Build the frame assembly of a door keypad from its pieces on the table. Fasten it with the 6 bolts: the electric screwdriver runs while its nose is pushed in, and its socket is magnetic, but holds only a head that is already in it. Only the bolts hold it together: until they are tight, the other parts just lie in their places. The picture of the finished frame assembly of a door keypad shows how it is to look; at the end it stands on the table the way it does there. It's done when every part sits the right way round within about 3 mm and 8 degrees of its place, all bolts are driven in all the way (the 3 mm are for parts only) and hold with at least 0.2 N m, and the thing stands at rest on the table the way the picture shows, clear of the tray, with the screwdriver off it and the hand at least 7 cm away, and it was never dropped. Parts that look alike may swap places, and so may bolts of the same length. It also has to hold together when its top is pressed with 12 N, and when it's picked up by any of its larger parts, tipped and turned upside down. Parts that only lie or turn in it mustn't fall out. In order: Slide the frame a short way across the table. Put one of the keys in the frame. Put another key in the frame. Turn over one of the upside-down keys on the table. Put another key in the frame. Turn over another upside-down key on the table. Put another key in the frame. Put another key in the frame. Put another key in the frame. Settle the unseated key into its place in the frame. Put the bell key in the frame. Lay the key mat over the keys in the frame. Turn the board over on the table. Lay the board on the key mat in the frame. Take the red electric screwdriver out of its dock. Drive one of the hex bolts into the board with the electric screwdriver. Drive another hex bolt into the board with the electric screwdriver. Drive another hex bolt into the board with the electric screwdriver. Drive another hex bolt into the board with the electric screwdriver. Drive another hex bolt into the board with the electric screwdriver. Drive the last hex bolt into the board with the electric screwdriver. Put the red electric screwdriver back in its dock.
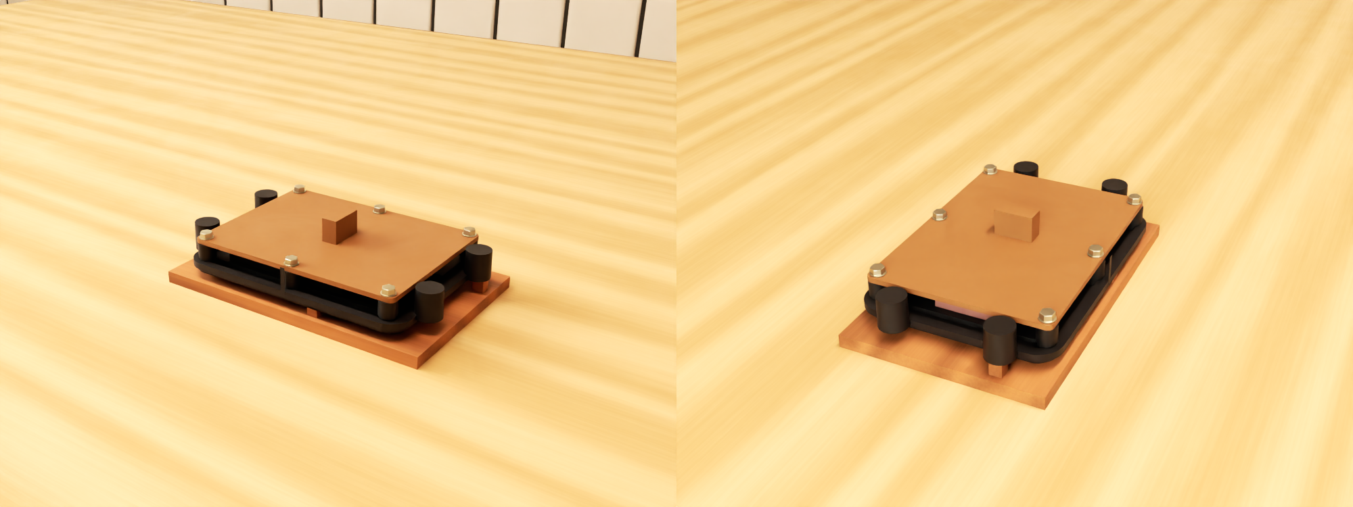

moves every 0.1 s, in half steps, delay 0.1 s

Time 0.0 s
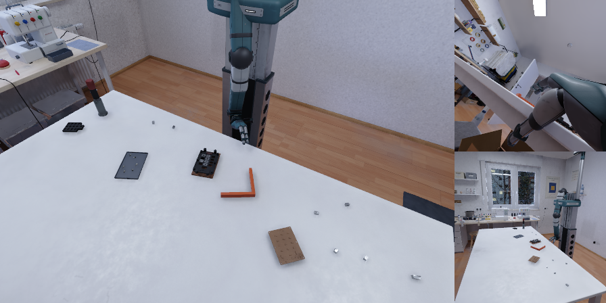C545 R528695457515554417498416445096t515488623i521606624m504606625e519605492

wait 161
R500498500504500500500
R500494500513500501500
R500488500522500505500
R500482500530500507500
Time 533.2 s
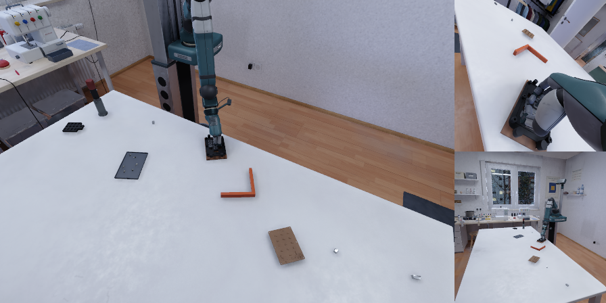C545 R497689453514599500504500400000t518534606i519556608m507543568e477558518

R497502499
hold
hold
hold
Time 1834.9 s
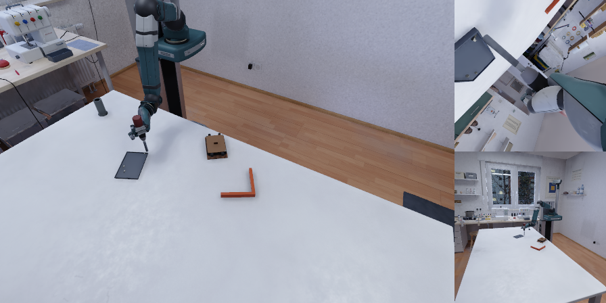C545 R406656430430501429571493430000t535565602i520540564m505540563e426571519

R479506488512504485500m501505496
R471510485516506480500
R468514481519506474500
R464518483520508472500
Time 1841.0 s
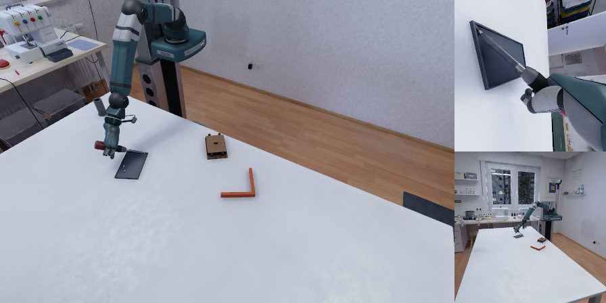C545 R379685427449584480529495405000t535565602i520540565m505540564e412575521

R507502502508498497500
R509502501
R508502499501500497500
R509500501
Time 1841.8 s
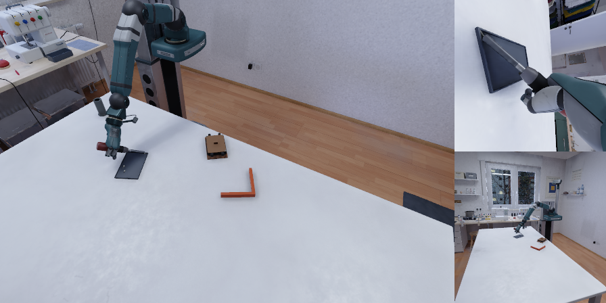C545 R381686428450585483530498405000t535565602i520540564m505540564e413575521

R503504503
hold
R501502504501498502500
R503500497505494502500
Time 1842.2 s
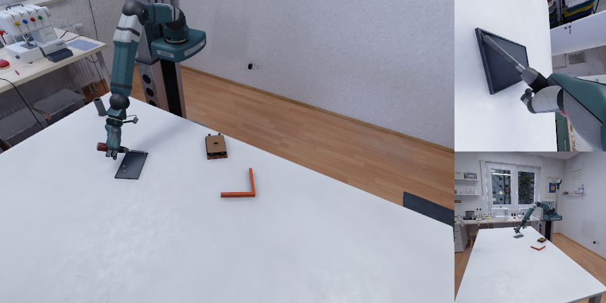C545 R381686428451585483529498404000t535565602i520540564m505540564e413575521

R505500490510492505500
R506502487511490507500
R506502487511488507500
R507500489511488507500
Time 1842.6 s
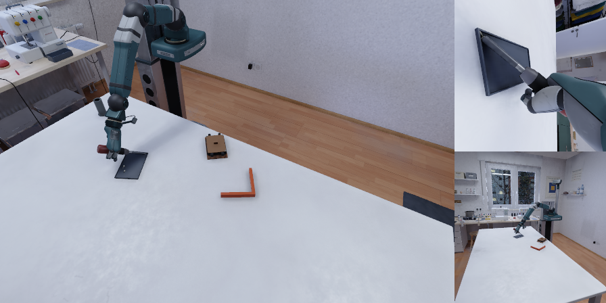C545 R382686425449585486535505407000t535565602i520540565m505540563e414577520

R509498489508488506500
R510498486508488506500m500505497
R512498485508488506500
R512498485508488506500
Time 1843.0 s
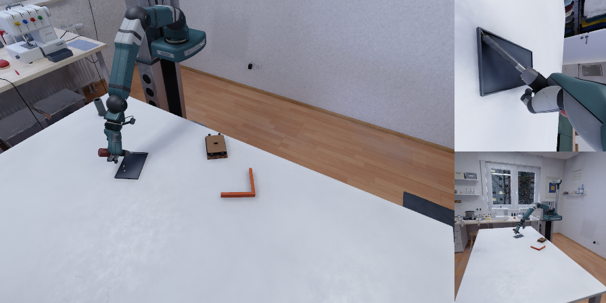C545 R383686422446583487542514410000t535565602i520540565m505540564e415580519

R514496485508488506500
R514496485508486506500
R514498487506486506500
R514498487506488506500
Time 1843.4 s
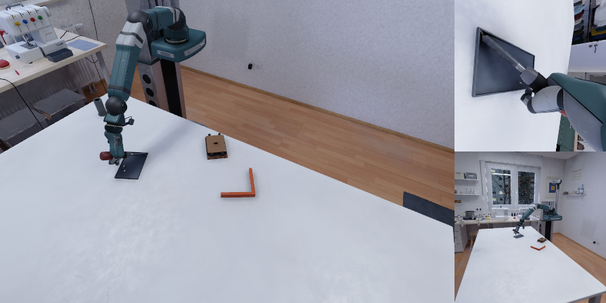C545 R386686418443581487550521416000t535565602i520540565m505540564e416583517

R516498486506488504500
R516498486504488505500
R517496488505486507500
R517496488505486507500
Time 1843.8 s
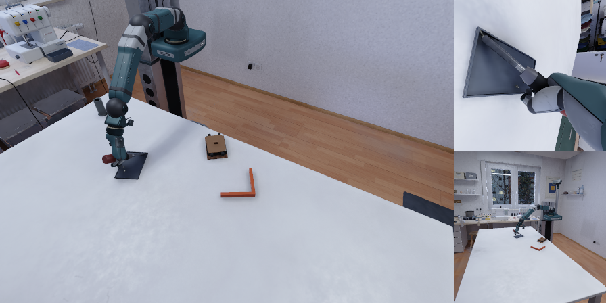C545 R388685415441579485556527422000t535565602i520540565m505540564e418587516

R517496488505486507500m501504496
R517498488504486505500
R516498490504488505500
R511498494503492503500
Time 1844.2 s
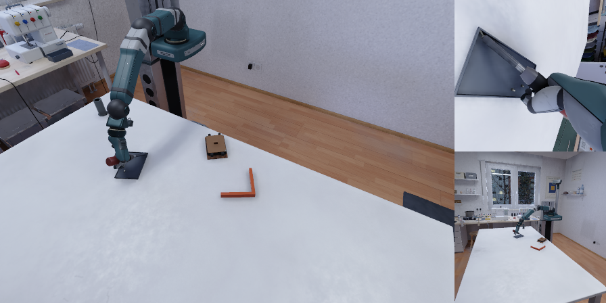C545 R391685412438577482562533429000t535565602i520540565m506540564e419590515

Rm500504496
R503498501
R501496502
R501494502
R503494501
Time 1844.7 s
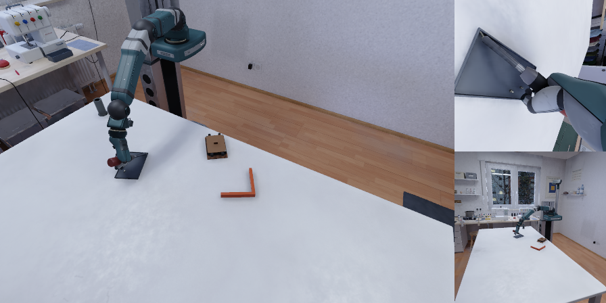C545 R392685411438576481563535431000t535565602i520540565m506540564e420591515

R503494501
R503494501i502509493
R502494499
R501494497
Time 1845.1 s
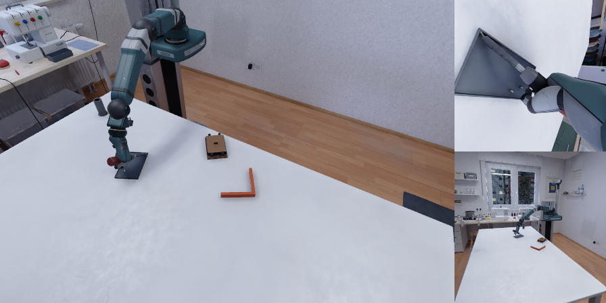C545 R392684412438576481563534431000t535565602i520540565m506540563e420590515

R501494496
R498494494i501509494
R498494494
R500490494
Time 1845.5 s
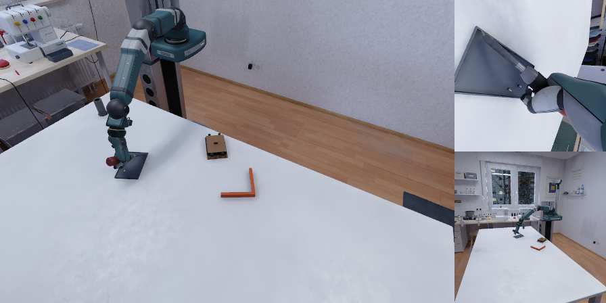C545 R391683411438576481563534431000t535565602i521540564m506540563e420591515

R503482497496500499500m500505497
R506474500490498501500
R512468504483494506500
R517468507477492508500
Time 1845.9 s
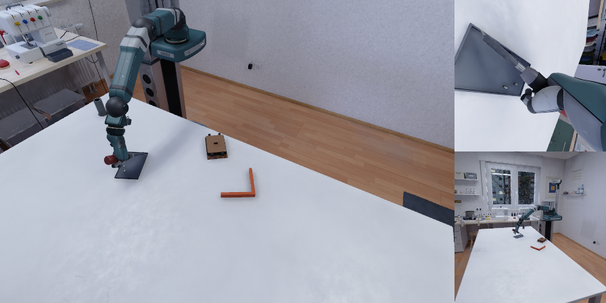C545 R391680410437575478563533430000t535565602i521540564m506540564e420588516

R520466510474492509500
R524464513470490512500
R523466517469490513500
R522468522469492513500
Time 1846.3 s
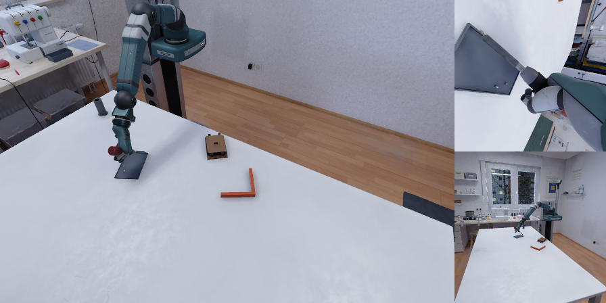C545 R395672411433563460565524428000t535565602i521540564m506540564e422575519

R522470522468492511500i501509494
R521470524469494513500
R520472527469494513500
R520472527469494513500
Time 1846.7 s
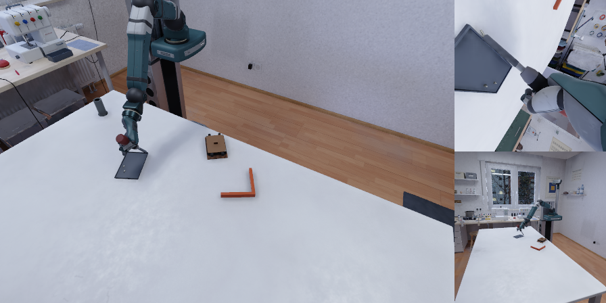C545 R399665415431544443568512428000t535565602i520540564m506540564e424567521

R521476529469494513500
R521478531469494513500
R519480531470496512500
R517484530472496512500
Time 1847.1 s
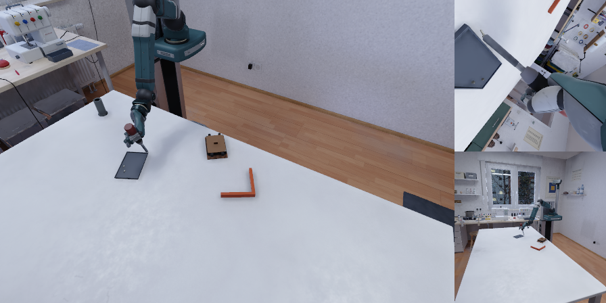C545 R404658421430522432570502429000t535565602i520540564m506540564e426566521

R513488525478498510500
R511494519484498508500
R506496511491500503500
R501498504496500501500
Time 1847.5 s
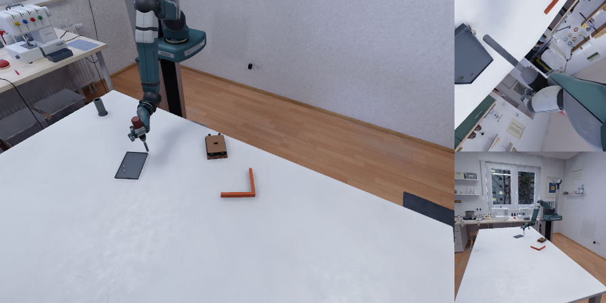C545 R407655427431505428572495431000t535565602i520540564m506540564e427569520

hold
hold
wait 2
Rm499505497
hold
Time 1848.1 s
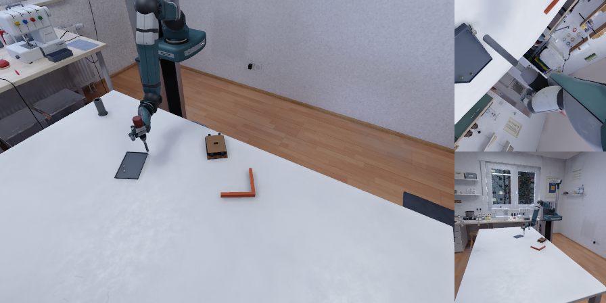C545 R408655427431503428572495431000t535565602i520540564m506540564e427569520

hold
Ri501509494
hold
Rm501505496
hold
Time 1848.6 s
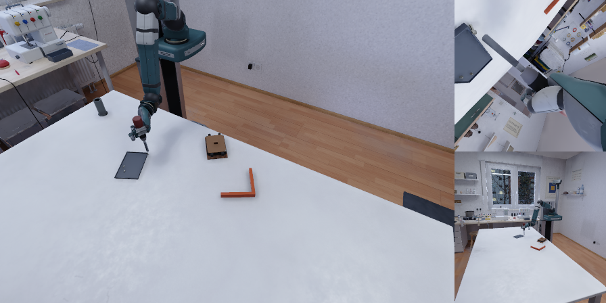C545 R408655427431503428572495431000t535565602i520540564m505540564e427569520

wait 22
Rm500505496
hold
hold
hold
hold
hold
hold
hold
hold
hold
Ri502509494
hold
hold
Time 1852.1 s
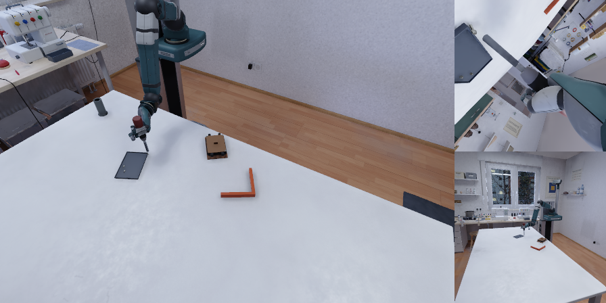C545 R408655427431503428572495431000t535565602i520540564m505540564e427569520

hold
hold
Ri501509494
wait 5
Ri501509494
Rm501505496
hold
hold
hold
